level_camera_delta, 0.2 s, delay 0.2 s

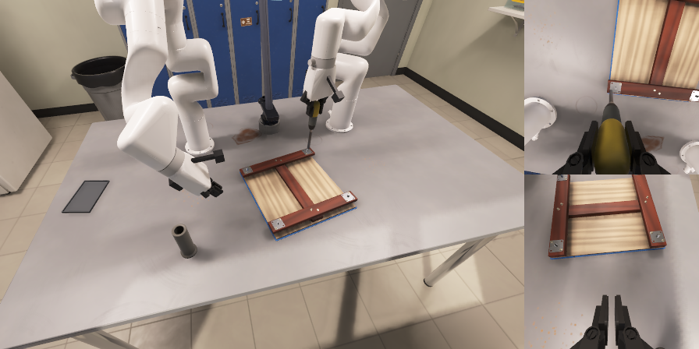R -154 531 473, 51 84 17, 31 1 -95, 8. L 180 440 770, -2 100 -1, -86 -2 -50, 34. Camera 658, -1 71 71, 100 2 0

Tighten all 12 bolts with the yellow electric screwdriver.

R500500500500500500501 L500507501501500500466
